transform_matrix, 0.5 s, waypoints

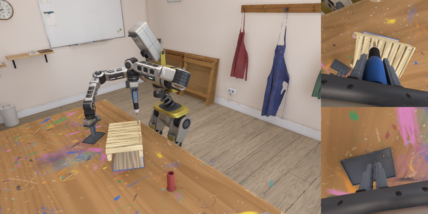R 516 -145 59, 0 0 -100, 88 48 -1, 8. L 347 175 352, 0 0 -100, 53 85 0, 36. Base. Camera 992 1244 868, -55 -72 -42, -77 63 -6
right matrix: -0.482 0.876 -0.004 0.516 0.876 0.482 -0.003 -0.145 -0.001 -0.005 -1.000 0.059; gripper: 0.008
left matrix: -0.851 0.526 0.004 0.347 0.526 0.851 -0.002 0.175 -0.005 0.000 -1.000 0.352; gripper: 0.036
base: 0.000 0.000 0.000

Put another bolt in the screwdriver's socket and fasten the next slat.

right matrix: -0.482 0.876 0.001 0.516 0.876 0.482 0.003 -0.145 0.002 0.003 -1.000 0.059; gripper: 0.009
left matrix: -0.849 0.529 -0.004 0.347 0.529 0.849 0.002 0.175 0.004 0.000 -1.000 0.349; gripper: 0.026
base: 0.000 0.000 0.001
